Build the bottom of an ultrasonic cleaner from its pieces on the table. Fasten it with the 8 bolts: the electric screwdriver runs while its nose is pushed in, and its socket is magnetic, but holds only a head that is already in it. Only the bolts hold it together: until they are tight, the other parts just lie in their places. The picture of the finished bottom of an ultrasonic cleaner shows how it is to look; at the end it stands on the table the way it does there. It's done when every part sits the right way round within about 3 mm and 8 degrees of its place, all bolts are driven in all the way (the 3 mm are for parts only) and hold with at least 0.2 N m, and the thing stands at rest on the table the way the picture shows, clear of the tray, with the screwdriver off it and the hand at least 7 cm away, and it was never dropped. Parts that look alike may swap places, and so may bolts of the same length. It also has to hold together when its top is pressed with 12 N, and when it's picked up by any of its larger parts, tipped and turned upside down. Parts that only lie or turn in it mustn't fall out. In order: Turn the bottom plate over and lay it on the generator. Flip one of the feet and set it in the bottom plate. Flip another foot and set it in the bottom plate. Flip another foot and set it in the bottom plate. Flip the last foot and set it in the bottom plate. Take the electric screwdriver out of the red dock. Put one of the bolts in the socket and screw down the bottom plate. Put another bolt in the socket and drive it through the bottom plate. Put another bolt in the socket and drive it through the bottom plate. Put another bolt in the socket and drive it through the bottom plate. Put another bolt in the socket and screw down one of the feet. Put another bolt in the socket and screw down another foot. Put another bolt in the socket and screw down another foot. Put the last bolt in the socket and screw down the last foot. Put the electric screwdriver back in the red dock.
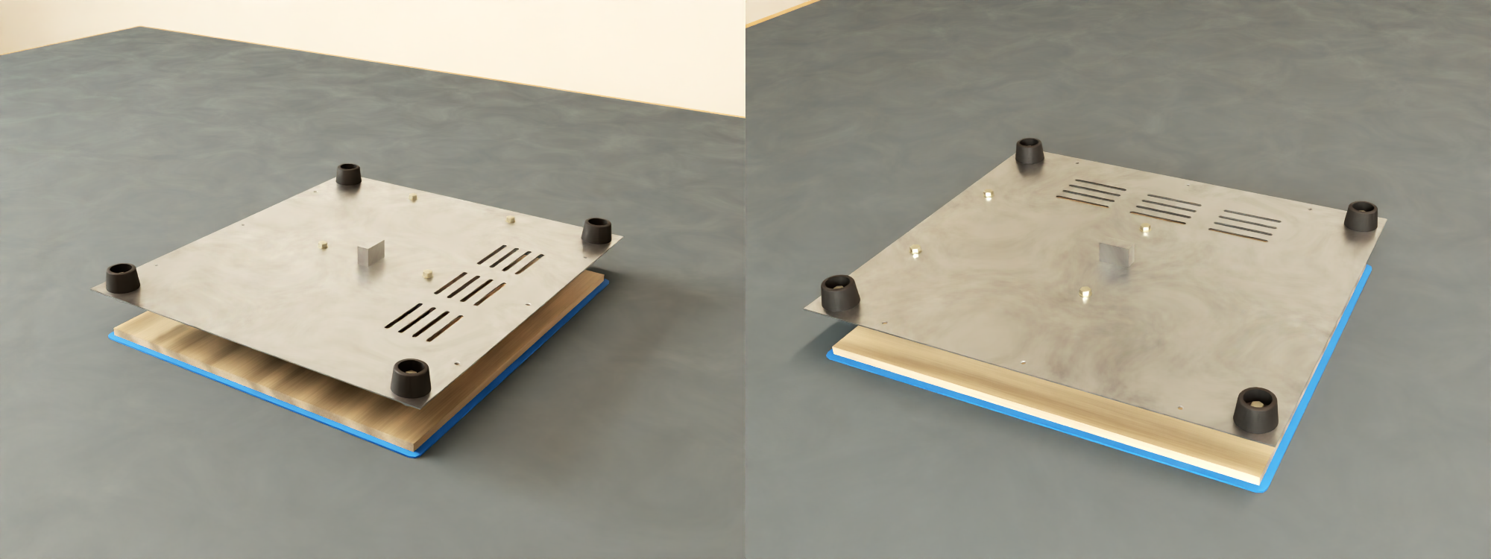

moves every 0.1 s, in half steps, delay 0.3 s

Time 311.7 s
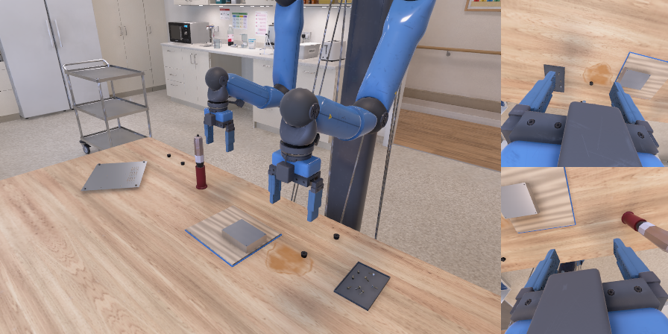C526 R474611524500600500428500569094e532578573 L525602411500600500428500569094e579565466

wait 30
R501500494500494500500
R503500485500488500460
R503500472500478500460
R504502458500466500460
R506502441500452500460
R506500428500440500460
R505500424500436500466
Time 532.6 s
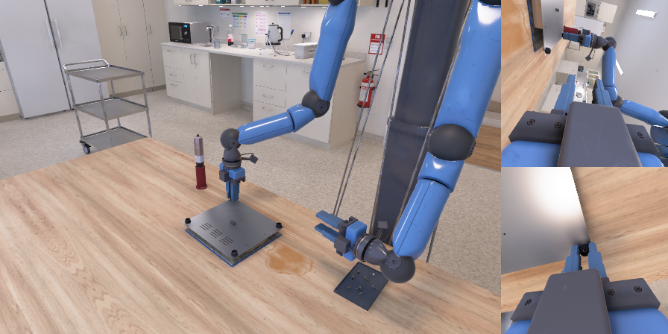C526 R485661519500600501438499578024e558577539 L548633446437500578500400500032e621574439

hold
R500498500
R500492500
R500486500
R501480502
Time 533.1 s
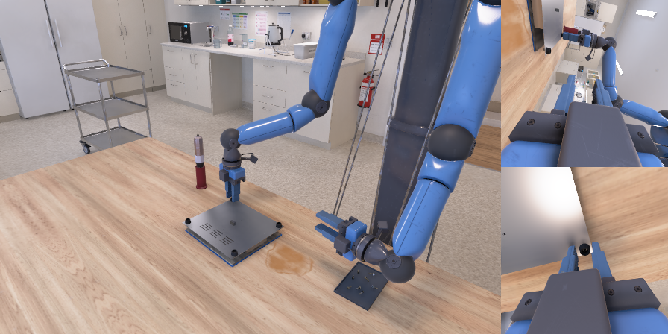C526 R485661519500600501438499578027e558577539 L548633446437500578500400500032e621574439

R500472500
R500470500
hold
R500496500
hold
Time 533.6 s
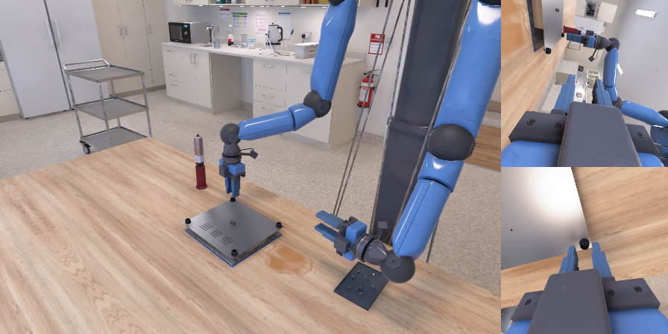C526 R485655519500600501438499578027e559577540 L548633446437500578500400500032e621574439

hold
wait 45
R491498502
R481496505500500500540
R466488509500500500540
R450478515500500500540
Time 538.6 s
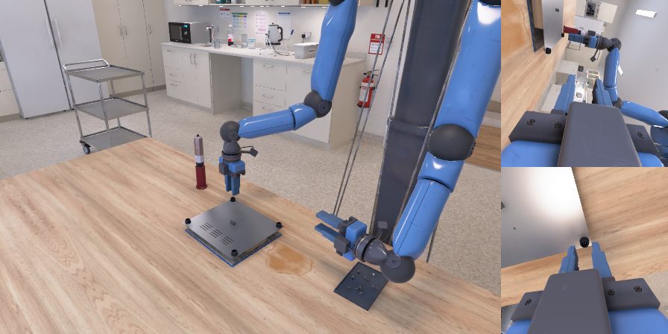C526 R484654519500600501438499578027e559577540 L548633446437500578500400500032e621574439

R434468520500500500540
R428462525500500500540
R423458532500500500540
R423454535500500500539
R425454538
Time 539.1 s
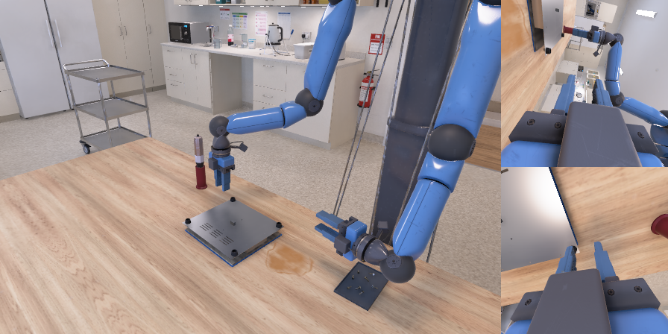C526 R471648523500600501437500578048e546574538 L548633446437500578500400500032e621574439

R426454540
R428452541
R432450543
R441450545
R453448546
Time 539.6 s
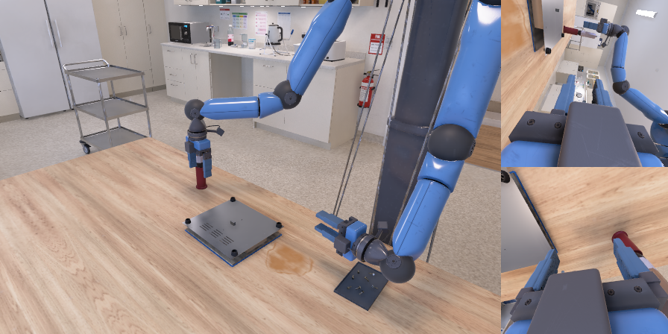C526 R452638532500600500437500578094e531568539 L548633446437500578500400500032e621574439

R474456544
R492468540
R505480535
R513488528
R514496520
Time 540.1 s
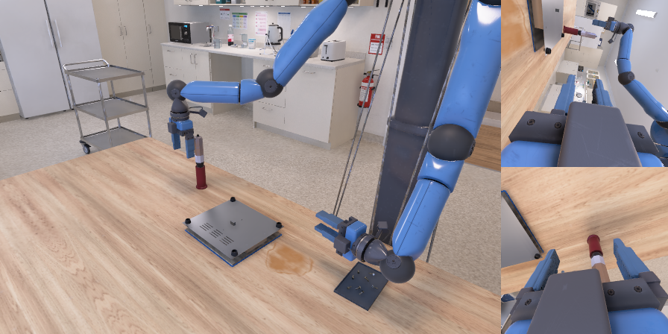C526 R438624544500600500437500578094e517560544 L548633446437500578500400500032e621574439

R510500512
R505500506
hold
hold
hold
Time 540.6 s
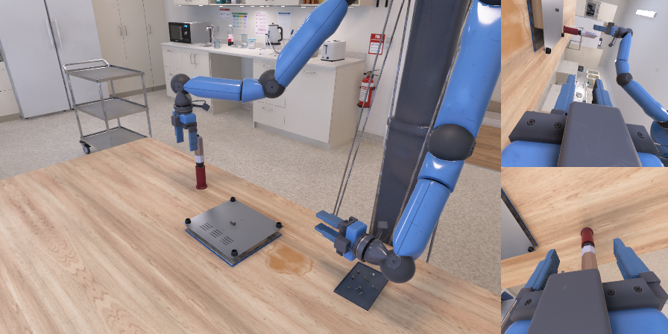C526 R440621551500600500438500578094e520562546 L548633446437500578500400500032e621574439

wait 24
R504502502
R508504506500498500462
R514508511
R520512515500498500500
R525516518500496500500
R526516520500496500500
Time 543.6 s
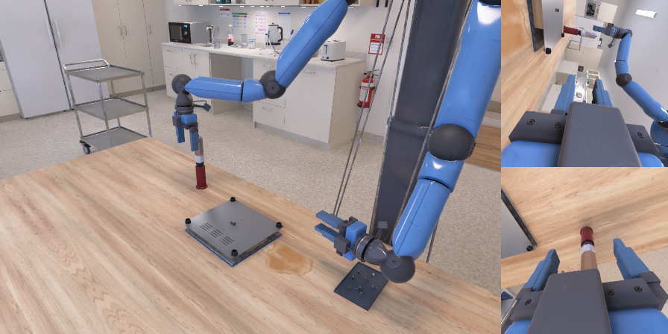C526 R441622552500600500437500578094e521562547 L548633446437500578500400500032e621574439

R525520521500496500500
R522522521
R517522514500498500500
R512522508
R507520505
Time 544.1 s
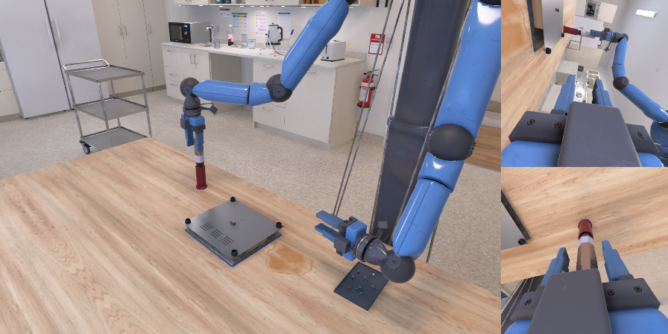C526 R447626557500600500435500576056e527566548 L548633446437500578500400500032e621574439

R501514502
R498508501
R498504501
hold
hold
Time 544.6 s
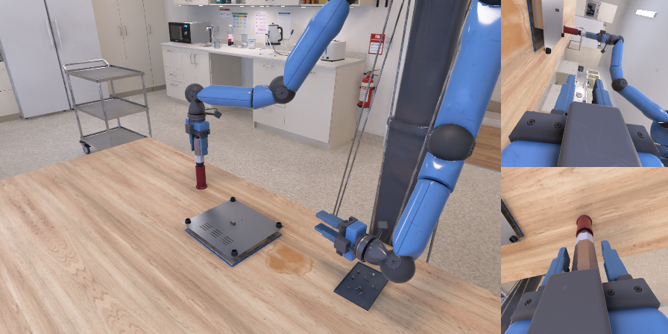C526 R450632559500600500434500575056e529567549 L548633446437500578500400500032e621574439

R502500499500500500460
R502500499500500500460
R500500500500500500460
hold
R501498502
R501498502500500500460
